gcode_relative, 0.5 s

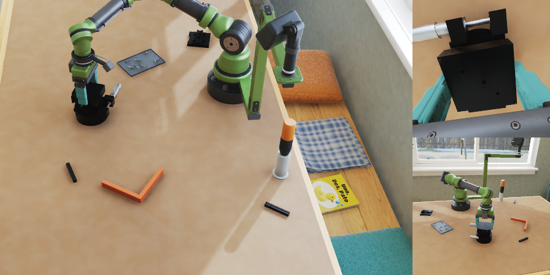R 483 93 100, 0 -1 -100, 35 94 -1, 82. Camera 364 1585 1354, -13 -70 -70, -99 14 4

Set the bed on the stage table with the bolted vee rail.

G91 G1 X0.0 Y-0.1 Z-8.3 A0.0 B0.0 C0.0 S71.7
